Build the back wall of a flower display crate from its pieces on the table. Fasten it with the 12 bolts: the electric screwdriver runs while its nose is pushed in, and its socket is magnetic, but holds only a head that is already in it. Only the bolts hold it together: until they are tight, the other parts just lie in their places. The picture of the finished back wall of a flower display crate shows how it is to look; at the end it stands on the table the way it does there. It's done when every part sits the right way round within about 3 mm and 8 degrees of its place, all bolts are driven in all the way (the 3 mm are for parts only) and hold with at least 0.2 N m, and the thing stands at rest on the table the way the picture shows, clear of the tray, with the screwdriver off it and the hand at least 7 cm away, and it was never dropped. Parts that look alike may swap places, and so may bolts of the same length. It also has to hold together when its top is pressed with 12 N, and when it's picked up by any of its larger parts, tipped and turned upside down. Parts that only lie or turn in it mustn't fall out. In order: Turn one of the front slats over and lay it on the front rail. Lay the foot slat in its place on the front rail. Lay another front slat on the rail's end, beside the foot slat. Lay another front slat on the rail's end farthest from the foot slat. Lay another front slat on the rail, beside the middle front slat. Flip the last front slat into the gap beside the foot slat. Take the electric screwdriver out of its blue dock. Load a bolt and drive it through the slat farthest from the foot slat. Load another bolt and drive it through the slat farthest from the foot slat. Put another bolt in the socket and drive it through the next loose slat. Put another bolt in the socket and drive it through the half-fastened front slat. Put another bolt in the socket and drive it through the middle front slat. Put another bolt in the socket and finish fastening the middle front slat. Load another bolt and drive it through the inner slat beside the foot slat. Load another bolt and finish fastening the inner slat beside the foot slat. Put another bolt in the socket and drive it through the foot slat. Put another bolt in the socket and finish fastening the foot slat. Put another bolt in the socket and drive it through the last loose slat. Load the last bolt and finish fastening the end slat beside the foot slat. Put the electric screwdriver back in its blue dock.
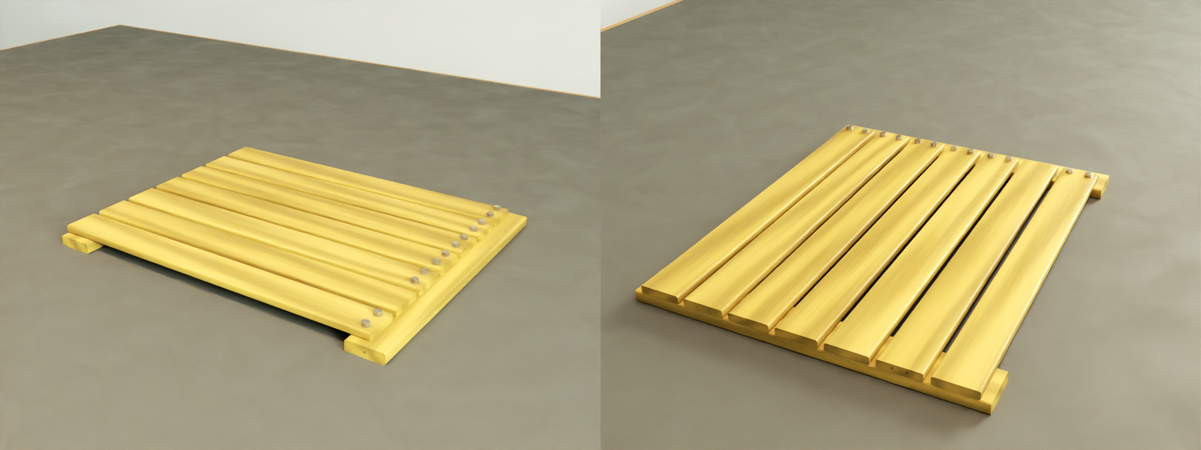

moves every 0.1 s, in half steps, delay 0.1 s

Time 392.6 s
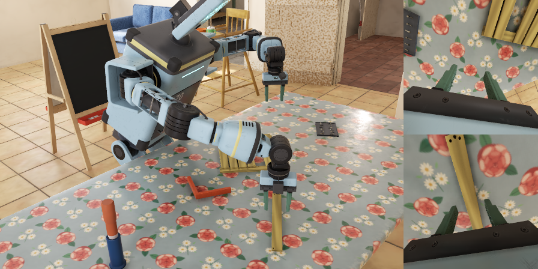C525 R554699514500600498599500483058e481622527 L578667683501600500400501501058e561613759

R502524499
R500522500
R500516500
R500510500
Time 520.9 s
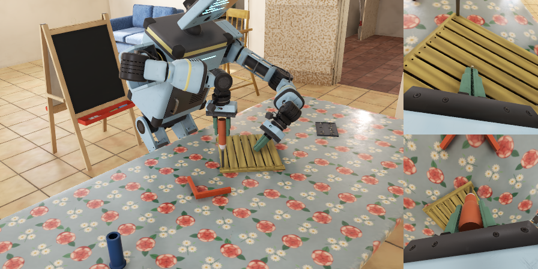C525 R514665593501600503404501526034e441592576 L550699623430566475466500594002e591652713

hold
hold
hold
hold
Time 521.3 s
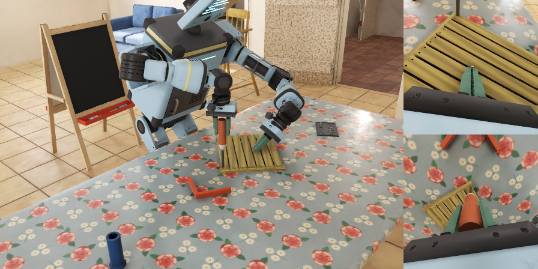C525 R514665593501600503403501526034e441592576 L550699623430566475466500594002e591652713

hold
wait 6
R499506498
R499496498
R498484501
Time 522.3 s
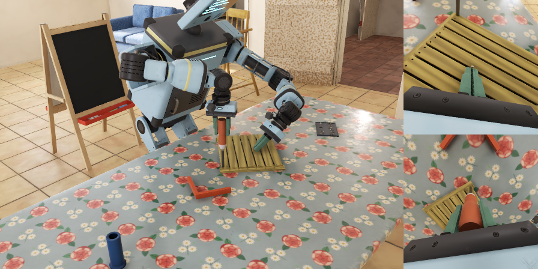C525 R514665593502600503403501526034e440592576 L550699623430566475466500594002e591652713

R498478501
R500468500
R502470499
R504474500 L500504500
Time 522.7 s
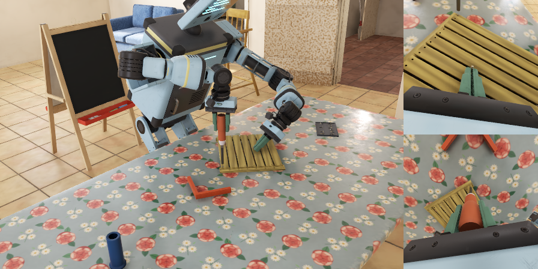C525 R514660593501600503404501526034e439590577 L550699623430566475466500594002e591652713

R517470504502500499500 L500500500
R534466507505500496500 L504494498500498500500
R558466514509500492500 L514482498498494501500
R579472520514500487500 L527474497497488503500
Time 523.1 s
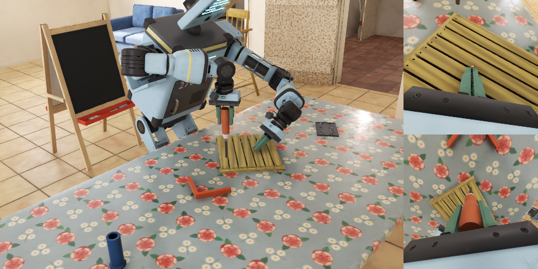C525 R521653594504600507404502526034e444588578 L551697623430566473464500593002e592652713

R594478524516500486500 L546474495494476507500
R601482526517500484500e567506512 L564476491493468510500
R603484527519500483500 L577476490491462510500
R603482525517500484500 L581478491490460513500
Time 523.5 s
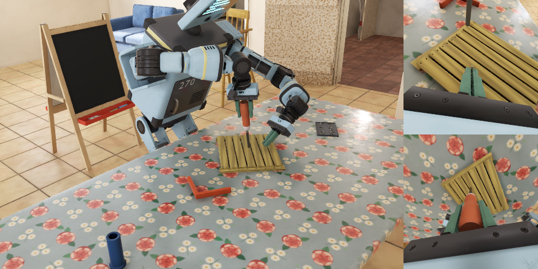C525 R543649600515597520404509527034e458590580 L563691621434560455445502583002e596652722

R603482525517500484500 L578480490489462514500
R598484525517500484500 L570482491490466513500
R582490523514500487500 L550488495493476510500
R562496516511502491500 L531492497496484506500
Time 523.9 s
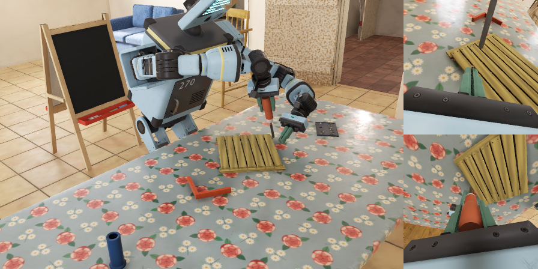C525 R563646605525592531405516528034e473595585 L578687619442551436426501567002e597653729

R538502512506502493500 L514496498
R518502505
R505502502501500497500
R502500499
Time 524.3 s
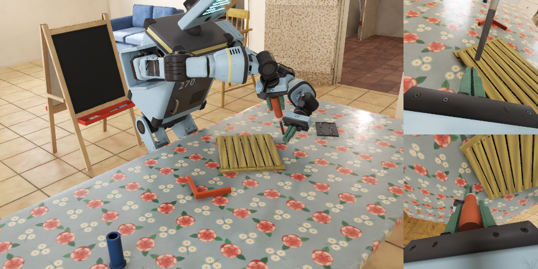C525 R569646607528590534406518530034e477597586 L580687619444550434424500565002e597653730

hold
hold
hold
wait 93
R499504498
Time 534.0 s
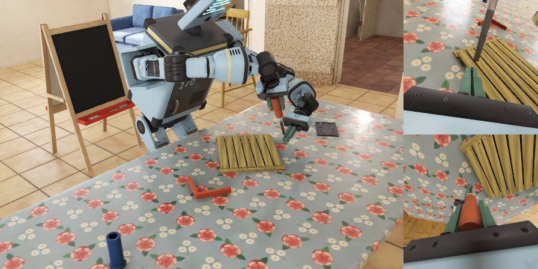C525 R569646607528590534406518530034e477597586 L580687619444550434424500565002e597653730

R501512497
R501514497
R500510500
R501508502 L501498502
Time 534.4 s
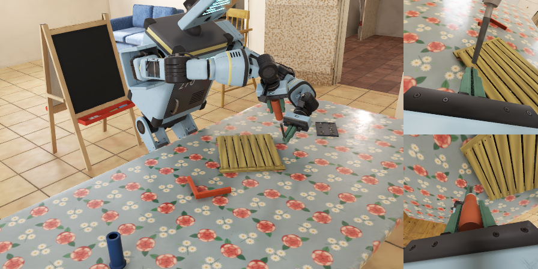C525 R569649606528590534406518530034e477598586 L580687619444550434424500565002e597653730

R502506504
R502506504
R502506504
R504510505
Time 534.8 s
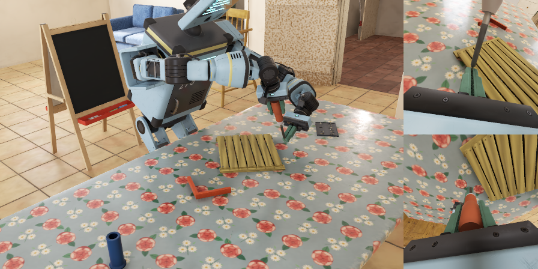C525 R569651607528590534406518530034e477599586 L580687619444550434424500565003e597653730

R505516507
R505516507 L499500498
R502510505 L497494497
hold
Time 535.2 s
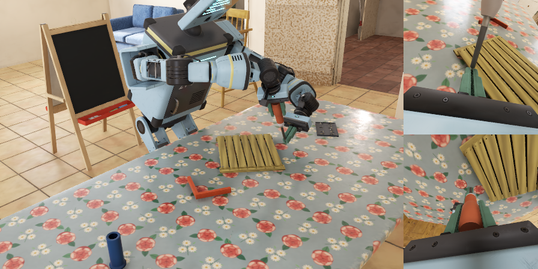C525 R570653608528590534406518530034e478600586 L580688619444551434424500565003e597653730

R501504502
R503506501
R501508502
R498502501
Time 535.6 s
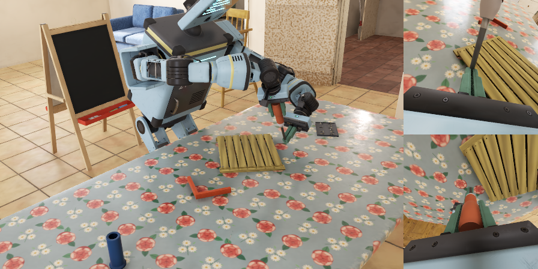C525 R570653608528590534406518530034e478600586 L580688619444551434424500565003e597653730

R497494499
R497494499
hold
hold
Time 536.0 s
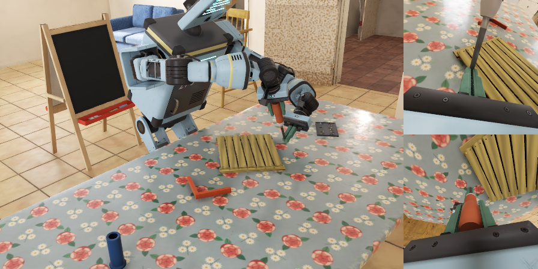C525 R570652607528590534406518530034e477600586 L580687619444550434424500565002e597653730

hold
hold
hold
L500498500
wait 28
L499498498498500501514
L499498498498500501511
hold
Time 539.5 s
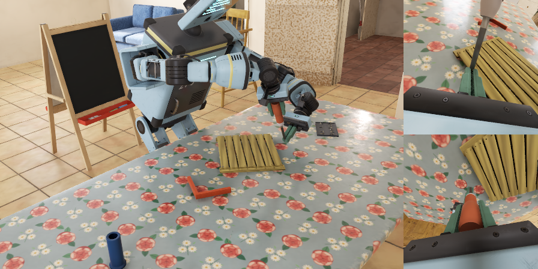C525 R570652607528590534406518529034e478600586 L580687619444550434424501565016e597653730

hold
R500496500 L502500505
R499494498 L507496510
R497490497 L516492517504500498500
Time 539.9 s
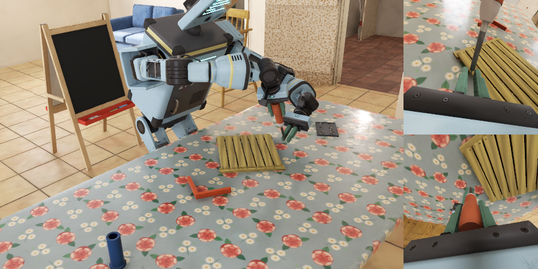C525 R570652607528590534406518530034e478600586 L580687619444550434424500565013e597653731

R491488495500500500500 L528492529509500492500
R480490494497500503500 L545496542519500483500
R462492488494500507500 L560504552531502471500e528438514
R440498483489500509500 L573510557539506459497
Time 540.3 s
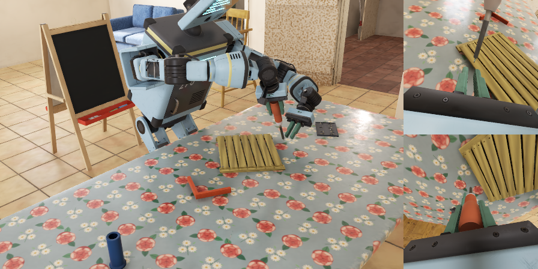C525 R568651606527590533406517529034e476598586 L586685625447558438424501565013e600649734

R418504477485500511500 L581516560544514450509
R404510477484500514500e437468480 L583520564546524445497
R400510476483500516500 L587518564543532444497
R398510477481500517500 L587516564538542446500
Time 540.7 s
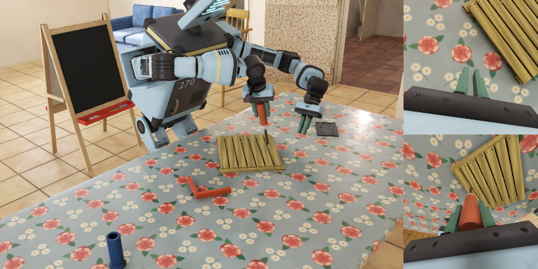C525 R549652601518596522405512528034e461591581 L605689640473591469435506575004e605632731

R397510475481500517500 L587516564534548454500
R404508475481500517500 L589514563528552464500
R414512479485500515500 L586512561519554474500
R434518485488500512500 L583512560512554484500
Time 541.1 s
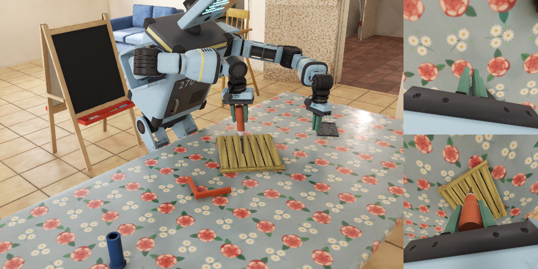C525 R527655596507599508404504527034e448588578 L625692653497600495468504595008e606627730

R456522489491500508500 L581512556506554493500
R476520495 L576514549501550497500
R490516498499500503500 L565518543502542499500
R499510498 L548522534502532499500
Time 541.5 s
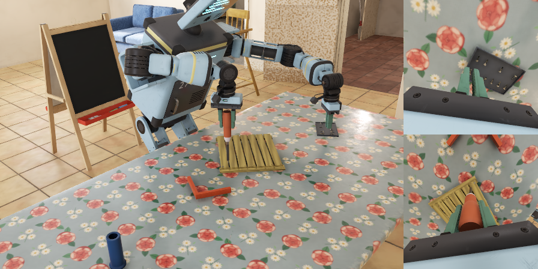C525 R519659595501600503404501527034e444589578 L642695665501600499506501600008e606628733

L528526518499522498500
L515526509499512498500
L506520504
L502512499
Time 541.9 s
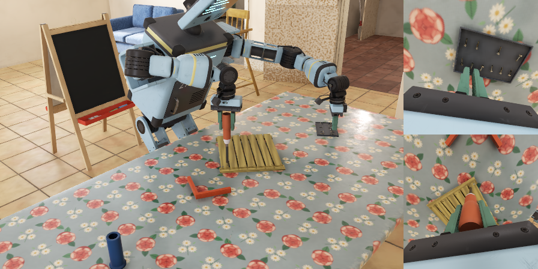C525 R519660594501600502404500527034e445589577 L648700669501600499520500598008e606630732

hold
hold
hold
hold
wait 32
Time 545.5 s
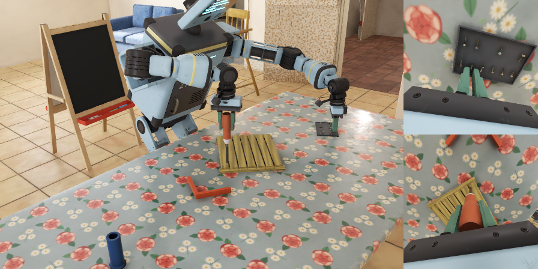C525 R519660594501600502404500527034e445589577 L648701669502600499520500598008e605630732

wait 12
R498498496 L498502501500504500500
R498500495 L497502499500510500500
R498500495 L498504501
R498500496 L498504501
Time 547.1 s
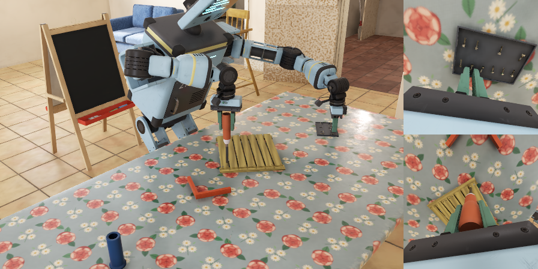C525 R519661594501600503404500527034e444589577 L648701669502600499524500597008e605630732

R499502498 L498506501
R500504500 L500508500
R498504501 L500508500
R499504503 L500506500
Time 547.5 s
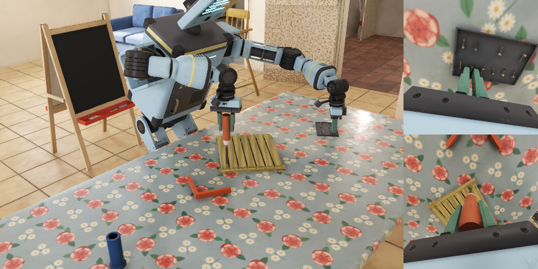C525 R518661593501600502404500527034e444590577 L647703669502600499524500597008e605631732

R501504502
R500504500 L500500500500500500497
R500506500
R498506501 L500500500500500500504
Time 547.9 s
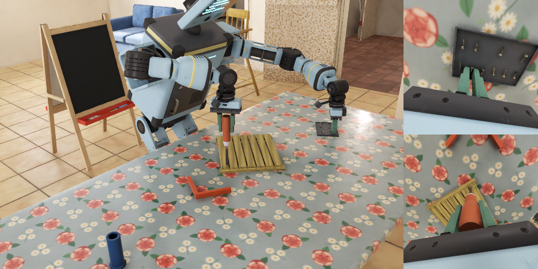C525 R518663593501600502404500527034e444591577 L647703669502600499524500597002e605631732

hold
hold
R500500500
hold
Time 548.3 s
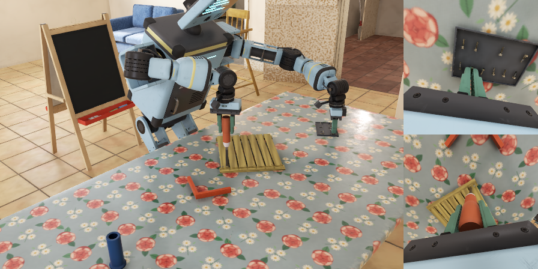C525 R518663593502600502404501527034e444591577 L647703669502600499524500597004e605631732

hold
hold
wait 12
L500500500500500500497
R500504500
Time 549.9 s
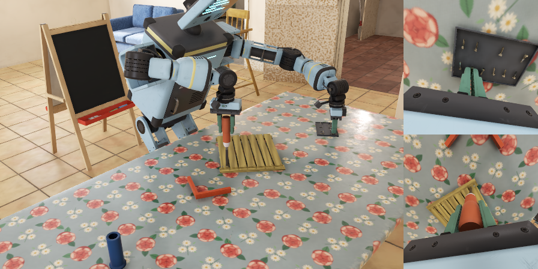C525 R518663593501600502404501527034e444591577 L647703669502600499524500597002e605631732

R500508500
R498510501
R498512501e503498501
R500512500 L500500500500500500509
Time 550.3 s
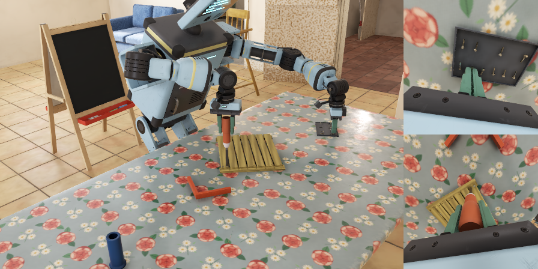C525 R518664593501600502404501527034e445591577 L647703669502600499524500597002e605631732

hold
L500494500
L499486498
L494476496501500502500
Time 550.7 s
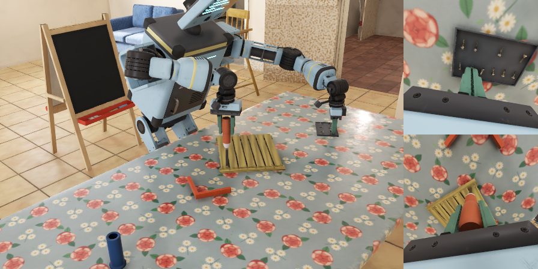C525 R518664593501600502404500527034e445590577 L647702669502600499524500597002e605631732

L486472493500498504509
L467474484497494508500
L446478476495490513500
R498510501 L423488464495488519500
